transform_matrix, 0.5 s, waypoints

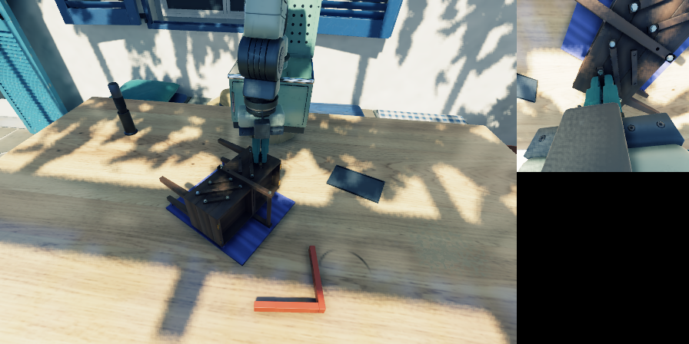R 350 5 141, 0 0 -100, 20 -98 0, 8. Camera 816 61 502, -74 -9 -66, -14 99 1
matrix: 0.979 0.205 -0.002 0.350 0.205 -0.979 0.000 0.005 -0.002 -0.001 -1.000 0.141; gripper: 0.008

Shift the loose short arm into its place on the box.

matrix: 0.979 0.204 0.001 0.350 0.204 -0.979 0.000 0.005 0.001 0.000 -1.000 0.142; gripper: 0.006
